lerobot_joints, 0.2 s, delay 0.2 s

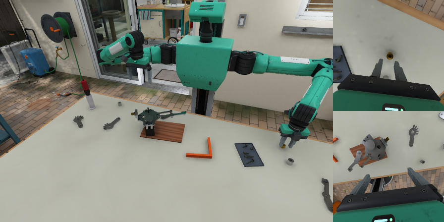R joints 93 58 -60 124 -69 116 -108, 421 -272 1067, 0 0 -100, 0 -100 0, 110. L joints 83 97 -97 120 -96 78 -147, 383 525 801, 0 0 -100, -17 99 0, 33. Torso joints 527. Base. Camera 1177 195 1510, -73 -31 -61, -37 93 -3
{"right_j1.pos": 92.8, "right_j2.pos": 57.8, "right_j3.pos": -59.5, "right_j4.pos": 124.2, "right_j5.pos": -68.8, "right_j6.pos": 115.7, "right_j7.pos": -108.3, "right_grip.pos": 100, "left_j1.pos": 83.2, "left_j2.pos": 97.3, "left_j3.pos": -96.5, "left_j4.pos": 119.9, "left_j5.pos": -95.9, "left_j6.pos": 77.9, "left_j7.pos": -147.3, "left_grip.pos": 30, "t1.pos": 527.5, "forward.pos": 0.0, "left.pos": 0.0, "turn_left.pos": 0.0}

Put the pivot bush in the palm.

{"right_j1.pos": 93.6, "right_j2.pos": 57.5, "right_j3.pos": -59.4, "right_j4.pos": 123.6, "right_j5.pos": -68.1, "right_j6.pos": 116.2, "right_j7.pos": -108.2, "right_grip.pos": 100, "left_j1.pos": 83.8, "left_j2.pos": 99.9, "left_j3.pos": -97.8, "left_j4.pos": 122.3, "left_j5.pos": -96.7, "left_j6.pos": 77.1, "left_j7.pos": -146.8, "left_grip.pos": 30, "t1.pos": 520.9, "forward.pos": 0.0, "left.pos": 0.0, "turn_left.pos": 0.0}
